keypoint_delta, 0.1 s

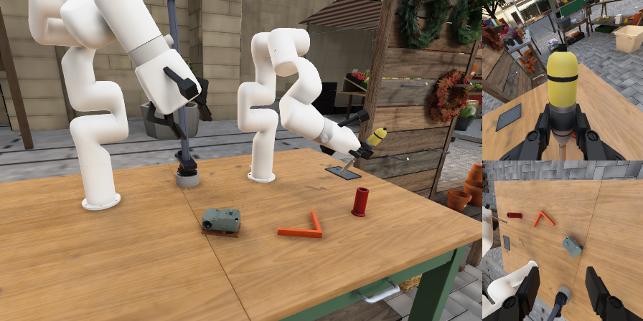R -106 119 587, 45 87 19, -72 48 -50, 66. L 383 231 794, 90 39 18, 5 33 -94, 31. Camera 480, 1 33 94, 100 -3 0

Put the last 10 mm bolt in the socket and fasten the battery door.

R534487525492521463469501518 L495457480458551522472567462
